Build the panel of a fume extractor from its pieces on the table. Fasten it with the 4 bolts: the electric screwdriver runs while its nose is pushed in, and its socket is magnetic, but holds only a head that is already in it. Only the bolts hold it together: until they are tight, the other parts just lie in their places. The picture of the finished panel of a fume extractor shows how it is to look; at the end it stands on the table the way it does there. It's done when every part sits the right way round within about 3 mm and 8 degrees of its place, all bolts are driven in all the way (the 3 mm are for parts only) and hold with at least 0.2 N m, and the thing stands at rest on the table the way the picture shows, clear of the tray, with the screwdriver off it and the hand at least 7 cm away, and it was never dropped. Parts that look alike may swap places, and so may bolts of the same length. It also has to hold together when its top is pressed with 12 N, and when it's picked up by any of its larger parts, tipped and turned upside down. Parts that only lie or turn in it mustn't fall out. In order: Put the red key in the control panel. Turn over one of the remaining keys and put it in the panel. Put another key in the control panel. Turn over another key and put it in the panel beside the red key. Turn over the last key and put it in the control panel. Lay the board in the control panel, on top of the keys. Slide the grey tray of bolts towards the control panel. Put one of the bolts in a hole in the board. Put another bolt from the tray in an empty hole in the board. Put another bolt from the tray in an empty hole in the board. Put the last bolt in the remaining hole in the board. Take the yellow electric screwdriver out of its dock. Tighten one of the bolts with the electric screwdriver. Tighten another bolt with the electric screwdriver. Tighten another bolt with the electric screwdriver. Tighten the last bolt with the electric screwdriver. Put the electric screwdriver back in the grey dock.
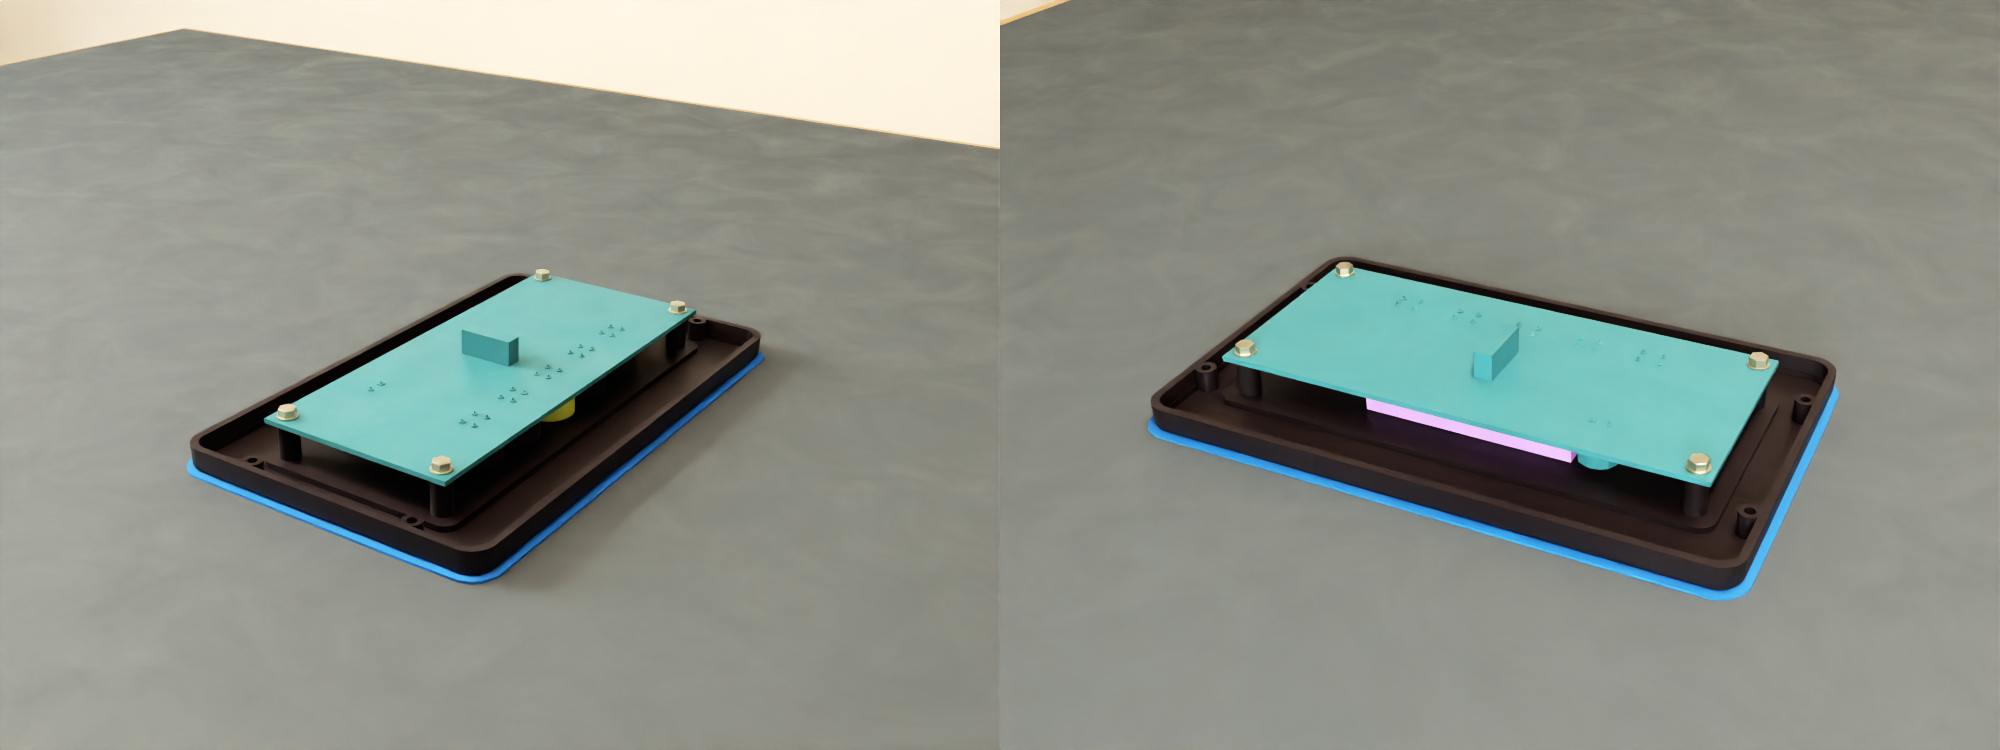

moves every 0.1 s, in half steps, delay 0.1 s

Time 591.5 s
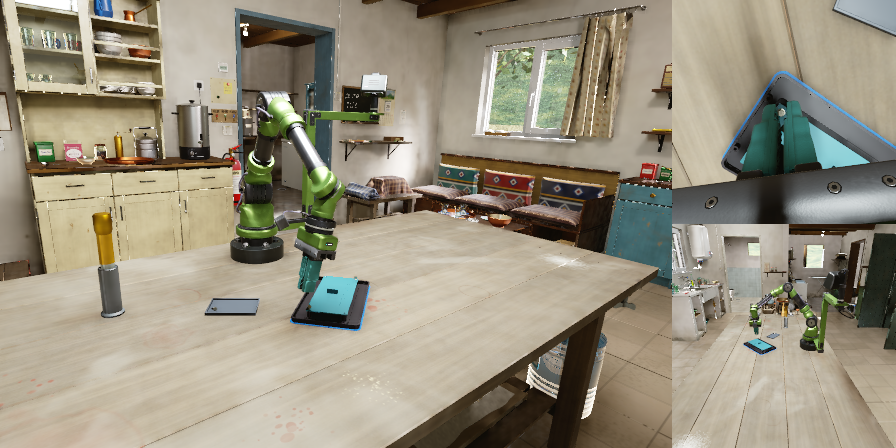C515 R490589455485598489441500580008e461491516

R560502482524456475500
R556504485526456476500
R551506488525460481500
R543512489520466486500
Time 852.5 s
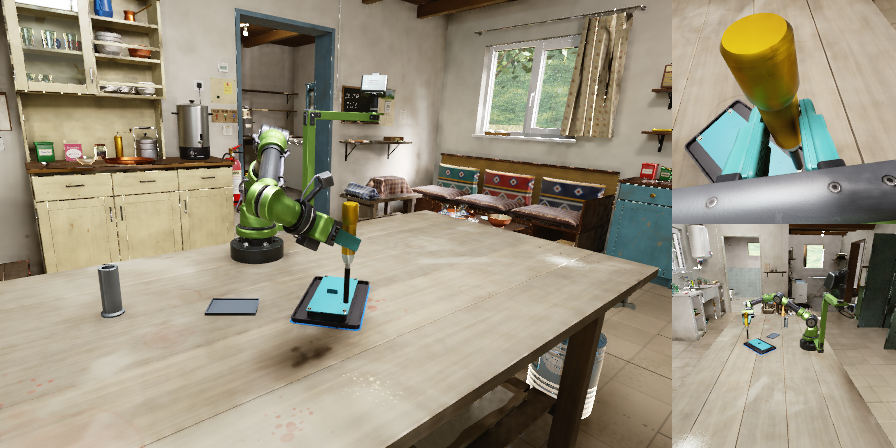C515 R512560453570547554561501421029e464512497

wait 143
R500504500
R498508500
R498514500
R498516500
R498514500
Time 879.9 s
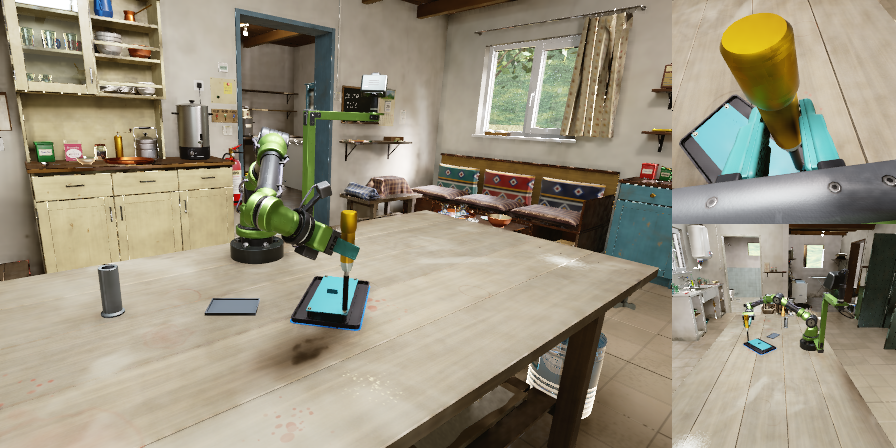C515 R511565453570547554561501421029e464514496

hold
hold
R500506502
R500506500
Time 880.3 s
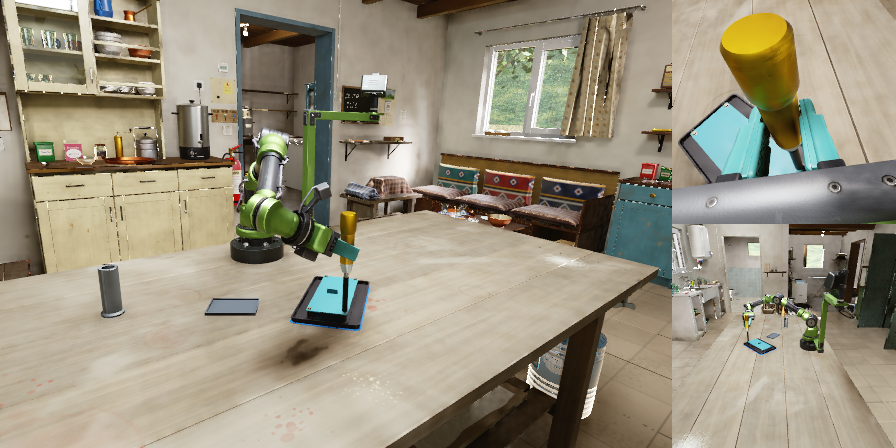C515 R511566453570547554561500421029e464514495

hold
R500506502
R500506502
hold
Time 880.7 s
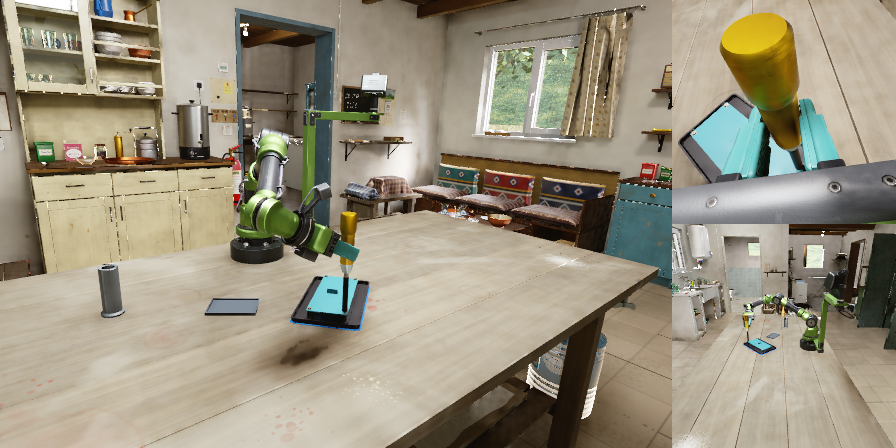C515 R511566453570547554561500421029e464514495

hold
R500506500
hold
hold
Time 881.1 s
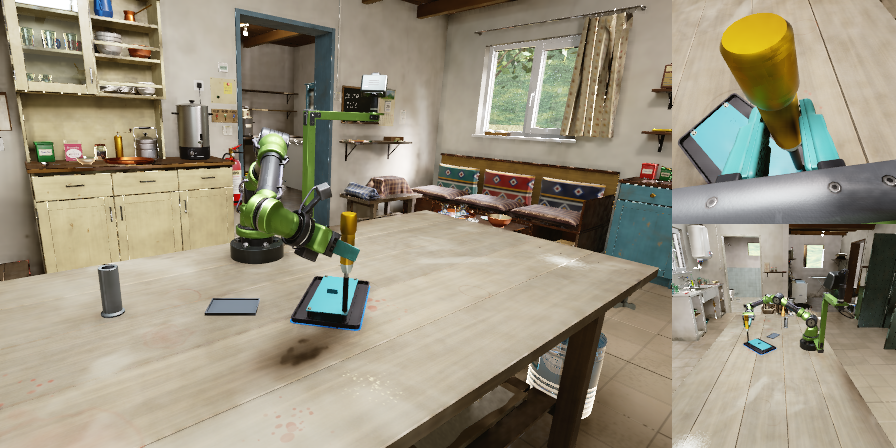C515 R511566453570547554561500421029e464514495

R500508502
hold
R500508502
R500508502
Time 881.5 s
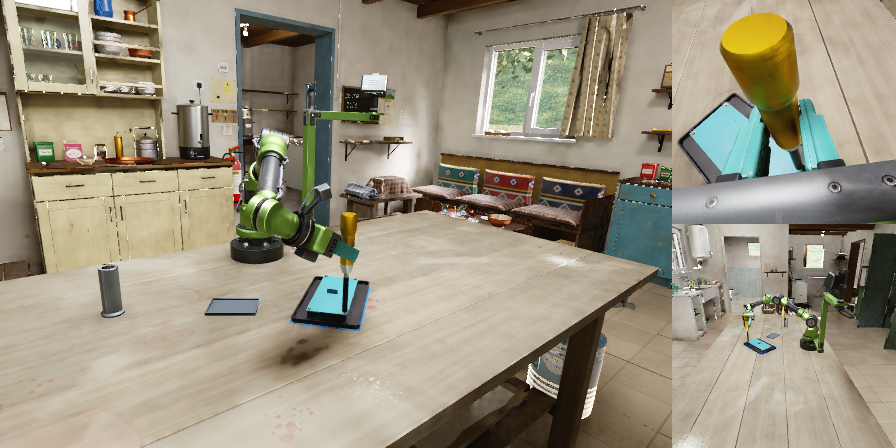C515 R511566453570547554561500421029e464514495

hold
R500508502
hold
R502508500
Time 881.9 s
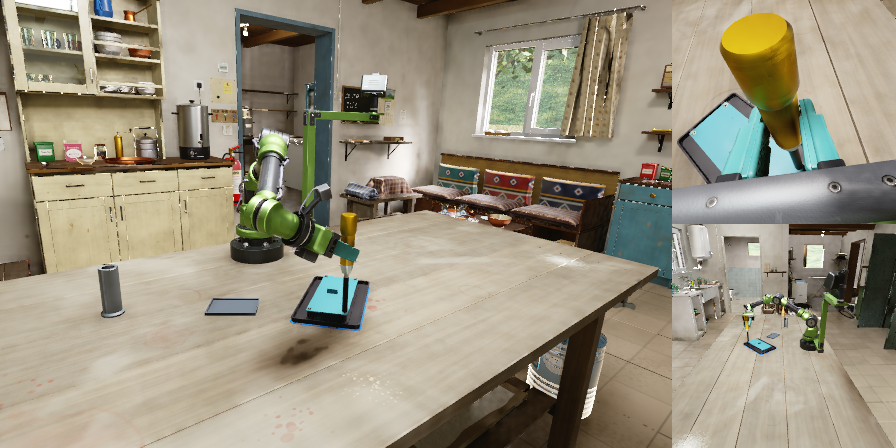C515 R511566453570547554561500421029e464514495

hold
R500508500
hold
R500510502
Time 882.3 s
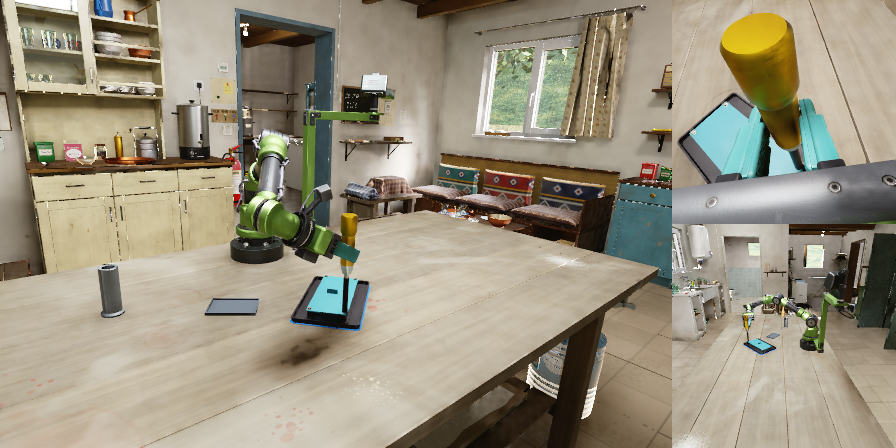C515 R512567453570547554561501421029e464515495

hold
hold
R500508502
hold
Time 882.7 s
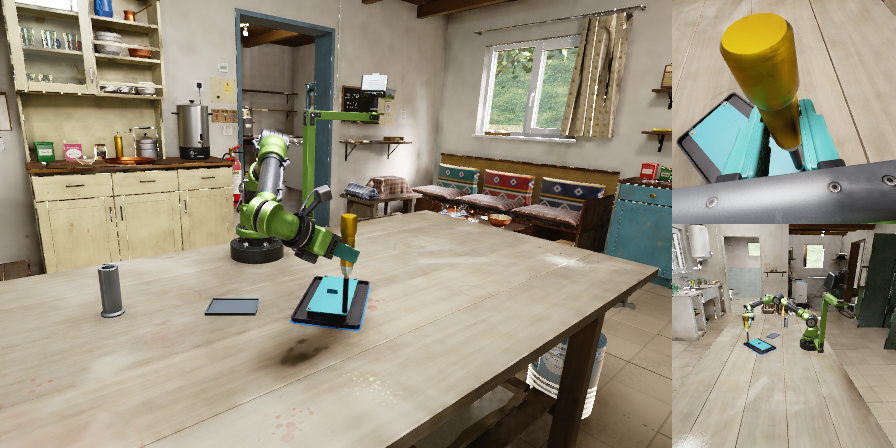C515 R512567453570547554561501421029e464515495

hold
R500510500
hold
R498510502
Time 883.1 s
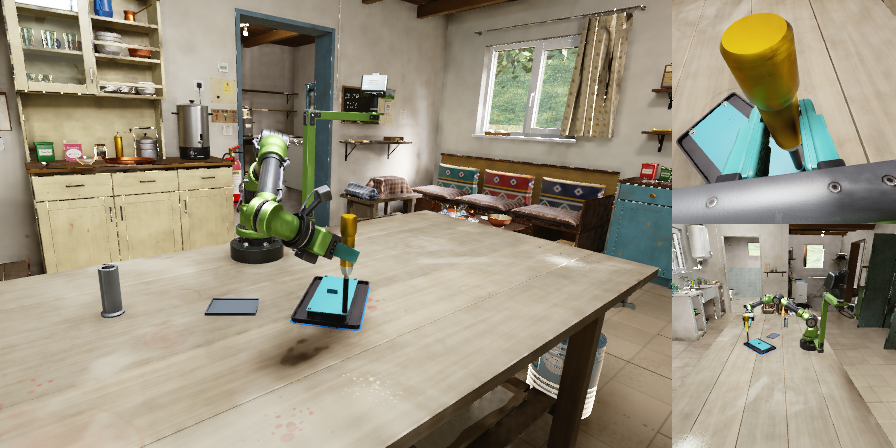C515 R511567453570547554561501421029e464515495

hold
hold
hold
R500510500
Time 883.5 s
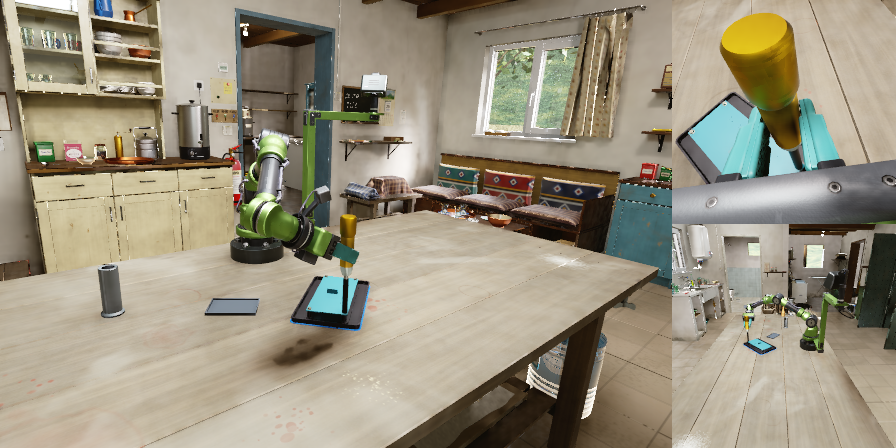C515 R511567453570547554561500421029e464515495

hold
hold
hold
R500508500
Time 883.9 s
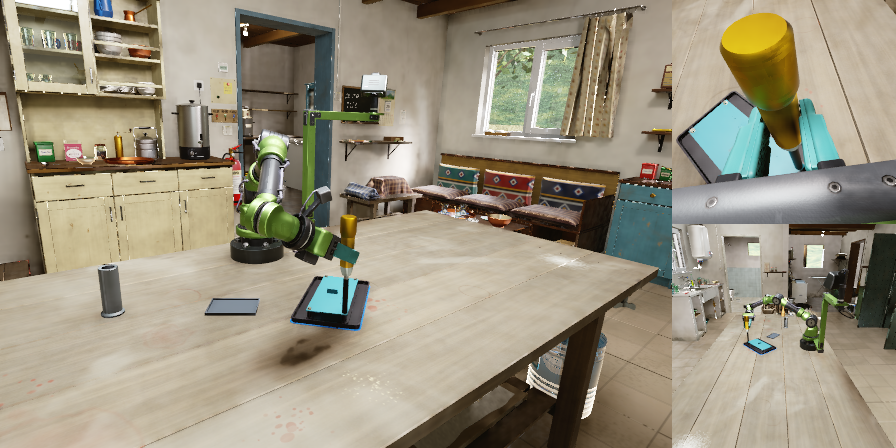C515 R511567453569547554562500421029e464515495

hold
hold
hold
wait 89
R500504502
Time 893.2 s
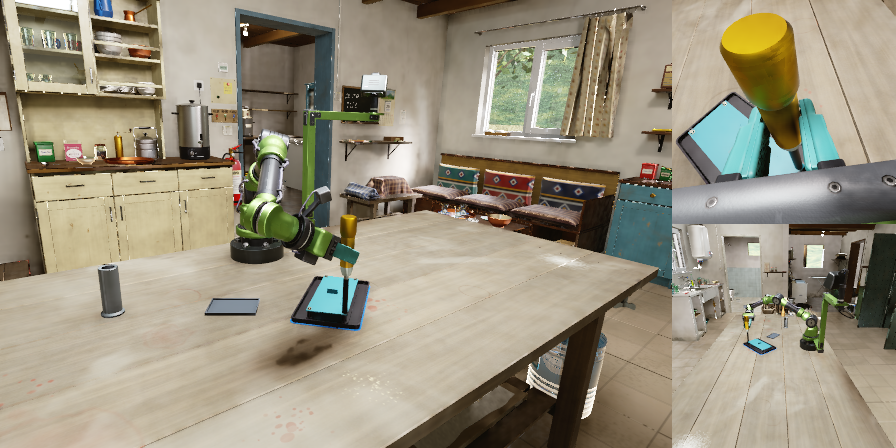C515 R511567453570547554561501421029e464515495

R502498502
R502488500
R500476500
R496458499500502498500
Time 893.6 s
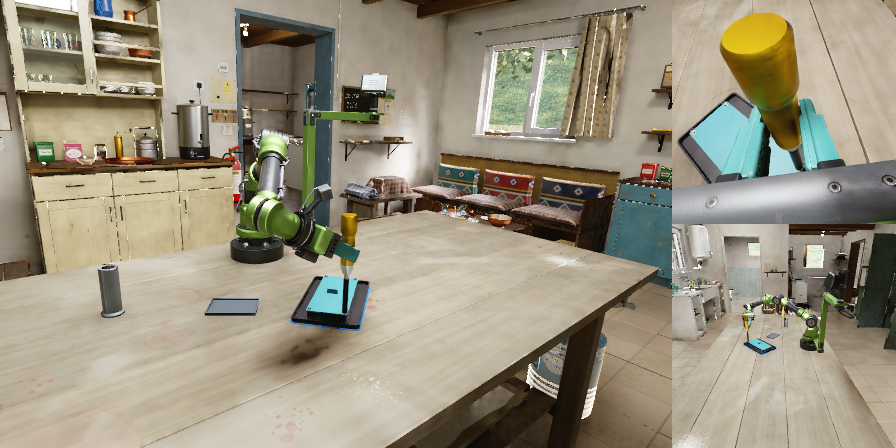C515 R512566453570547554561501421029e464514495

R489450496500504500500
R473454487500512500500
R454462474500520500500
R434470464500530500500
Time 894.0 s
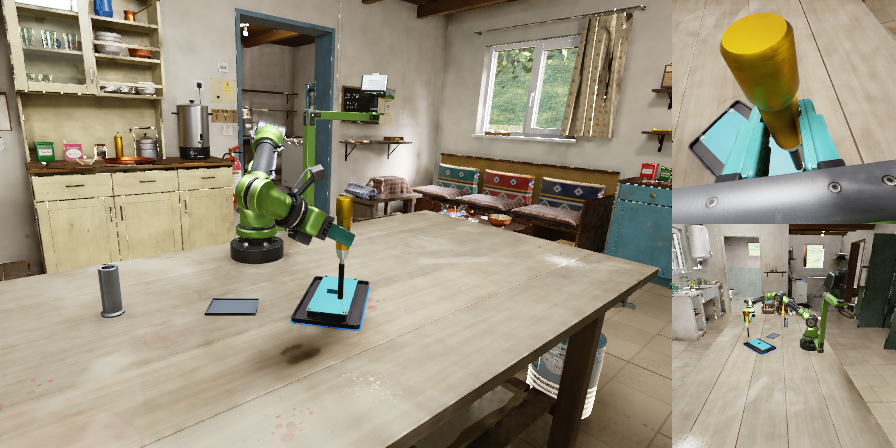C515 R507557451573548549556500417029e461510497

R416478460500538500500
R402482458500542498500e470472514
R396486461500542500500
R397484465500542500500
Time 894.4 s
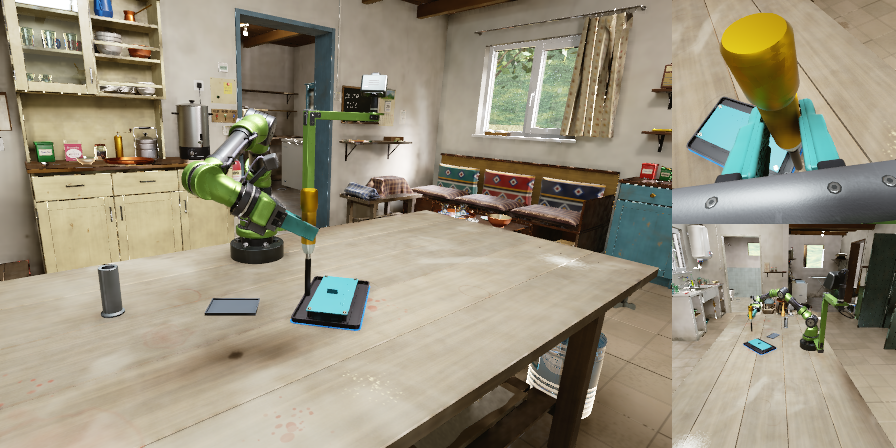C515 R489552443584547527530500405029e455504500

R396482470500542500500
R395482476500542500500
R396484482500542500500
R394484489500544500500
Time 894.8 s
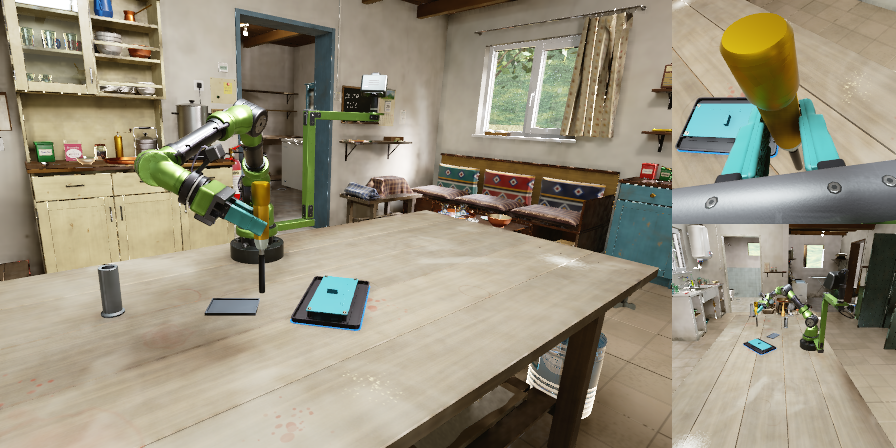C515 R466549437588547499499500400029e448499504

R391480493500544500500
R389478496500542500500
R388480500500542500500
R389480506500542500500
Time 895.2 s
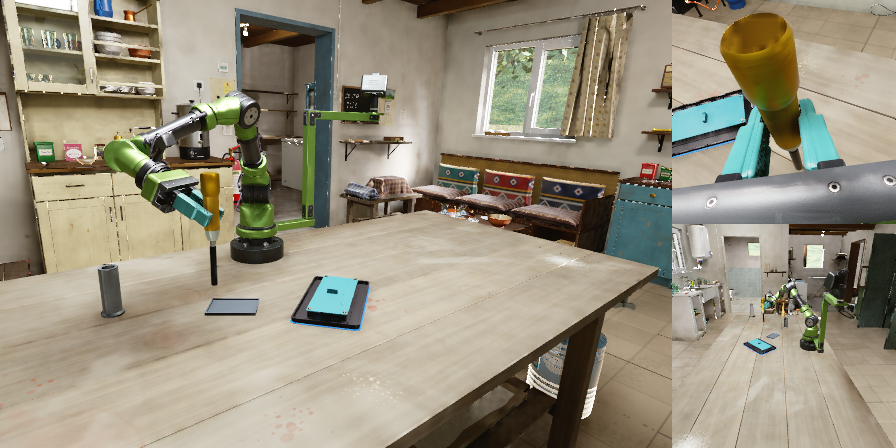C515 R443545435583547471467500406029e442494508

R388480510500542500500e487488517
R389480516500544500500
R392478521500544500500
R395478527500542500500
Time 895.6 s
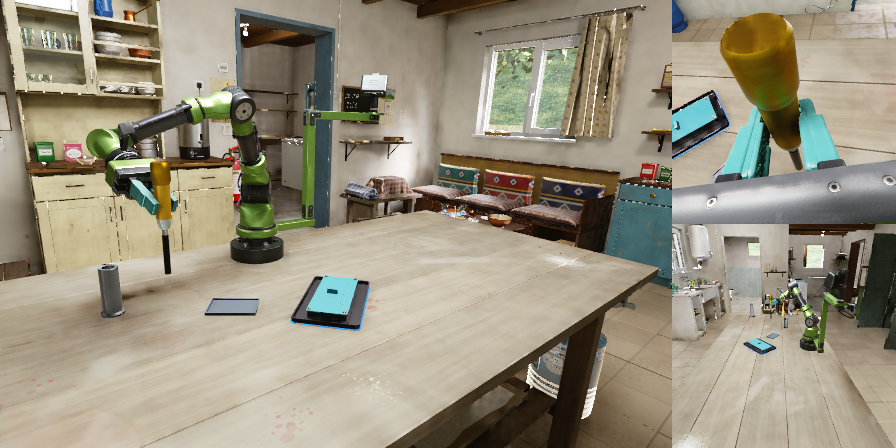C515 R419540438570547446439500421029e439491512

R398478532500542500500
R399480536500542500500
R400482542500542500500
R411488542500540500500
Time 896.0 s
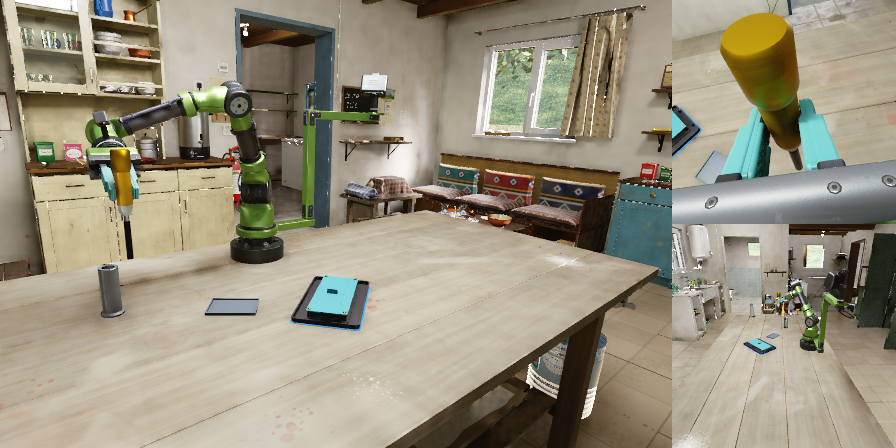C515 R397536445549547427417500444029e437487517

R424496538500536500500e501496506
R446510527500524500500
R471526516500514500500
R487542509500508500500
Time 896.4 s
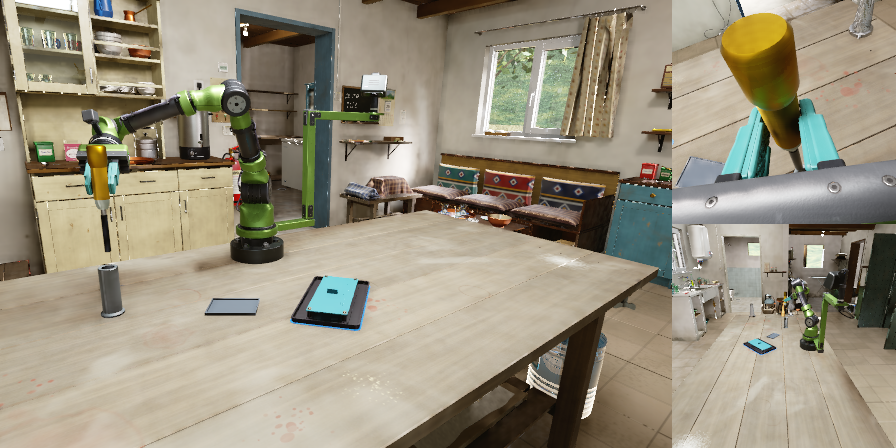C515 R382537453532547418407500464029e436486519

R495552505
R496562503
R498570498
R497572495
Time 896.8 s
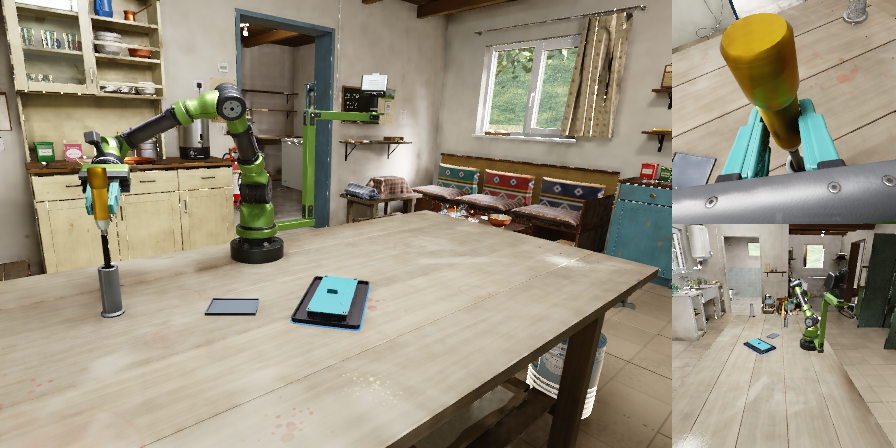C515 R381549453530547417406500466029e434489515

R497574495
R500564498
R502552502
R502538502
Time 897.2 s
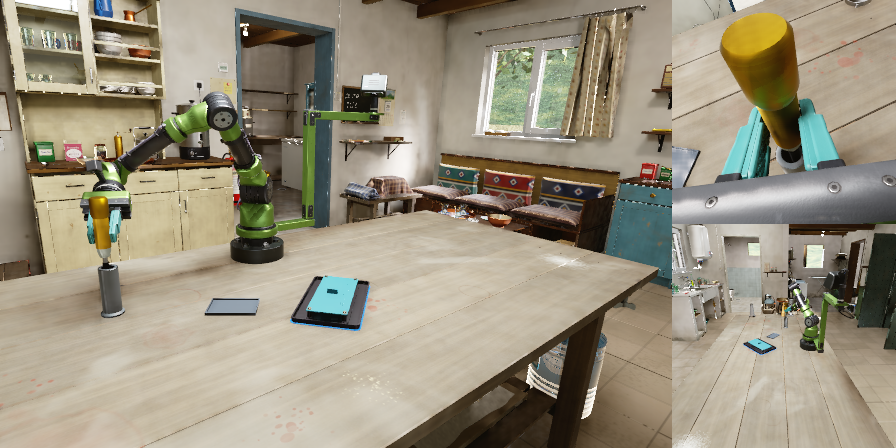C515 R381564453530547417406500466029e429495508

R502526502e497516484
R500518502
R502516502
R502510502
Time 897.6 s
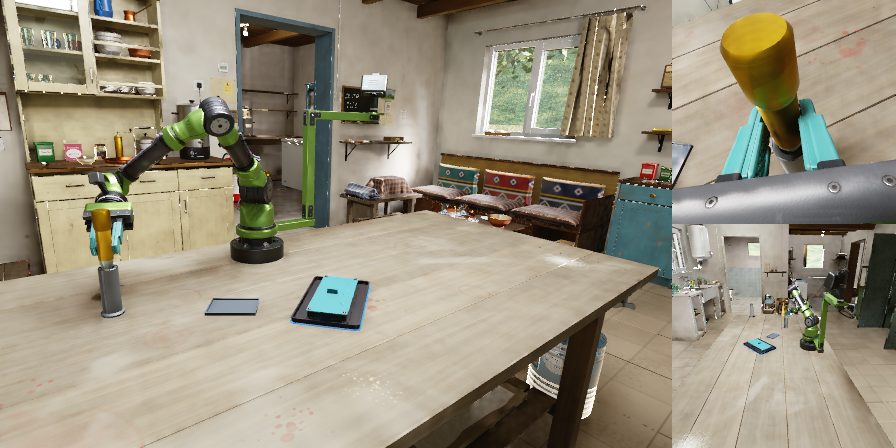C515 R381570453530547417406500466029e428498505

R500504502
R500502500
hold
hold
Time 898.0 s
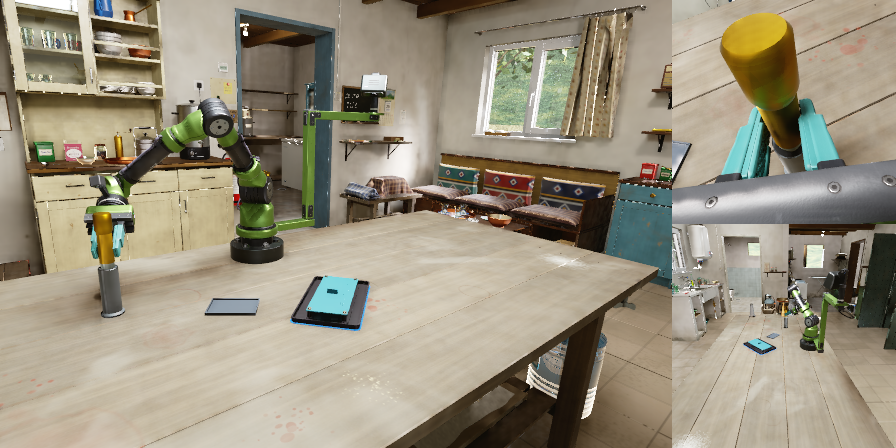C515 R381571453530547417406500466029e428499504

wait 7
R500500500500500500521
hold
hold
hold
hold
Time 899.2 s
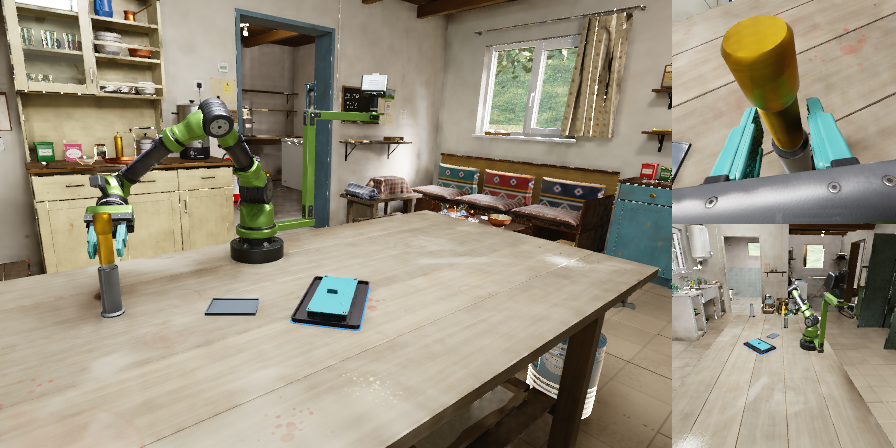C515 R381571453530547417406500466049e428499504

hold
hold
R499498504
R498496509
R496494519
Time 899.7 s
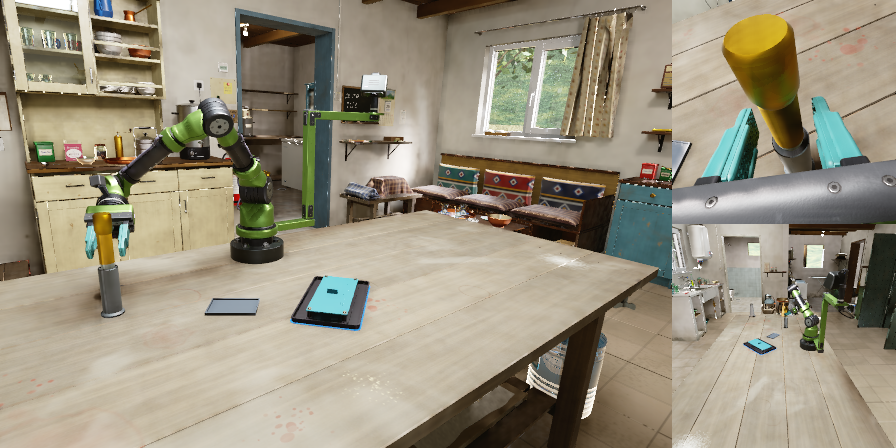C515 R381571453530547417406500466050e428499505

R492494530
R486492542
R481492549
R481490547
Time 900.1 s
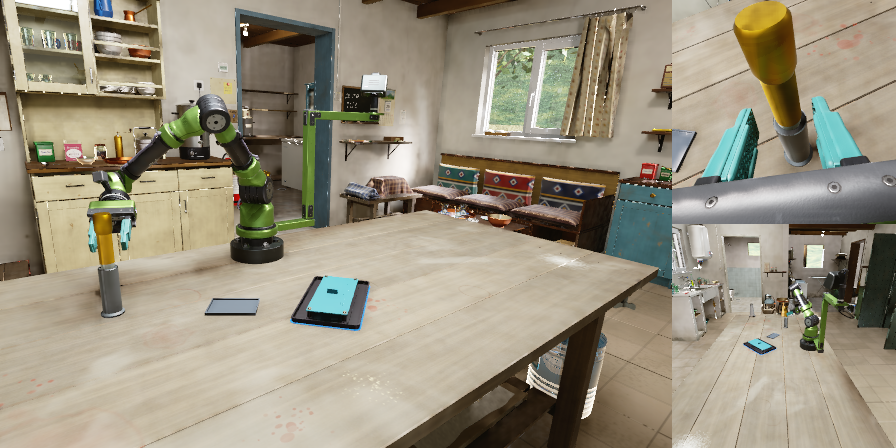C515 R379569461530547417406500466050e425497508

R484490542
R488494533
R492496522
hold
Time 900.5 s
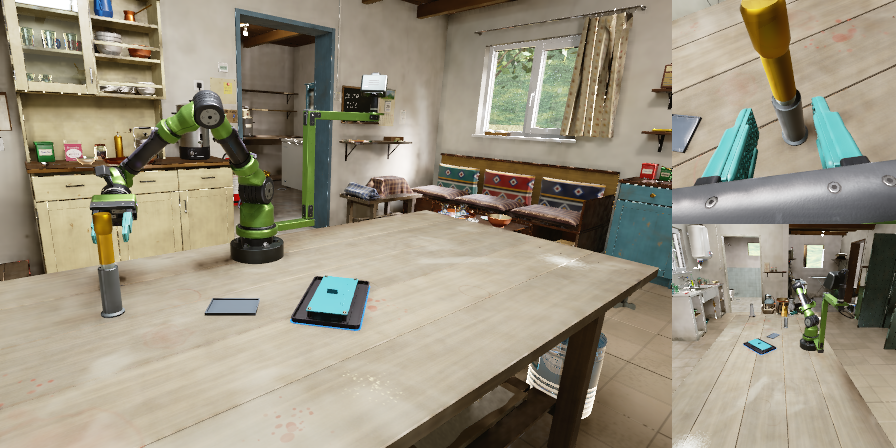C515 R376567469530547417406500466050e421494512

R498500502
hold
hold
R500500500
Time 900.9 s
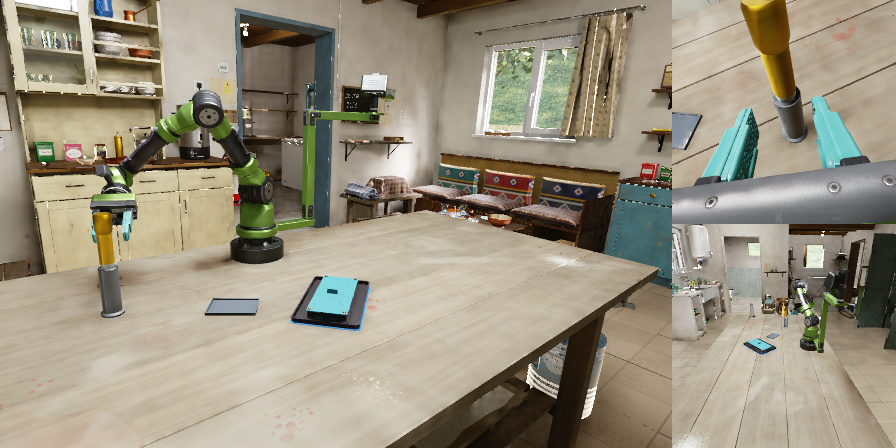C515 R375567470530547417406500466050e420494513

hold
hold
hold
hold
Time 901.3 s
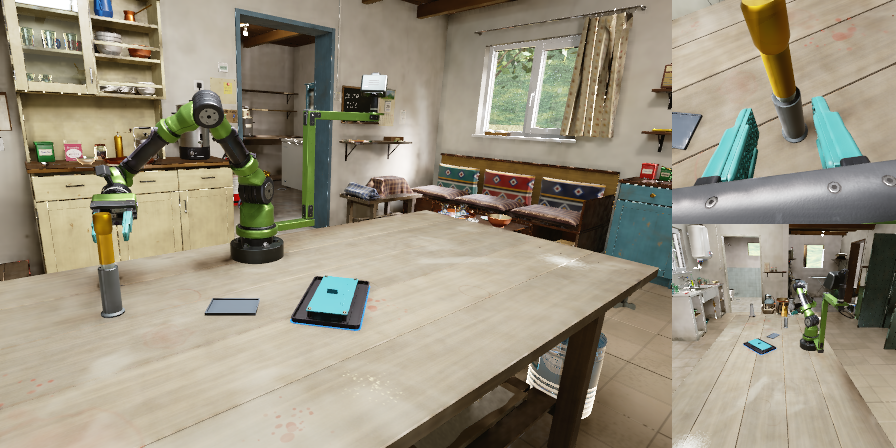C515 R375567470530547417406500466050e420494513

done
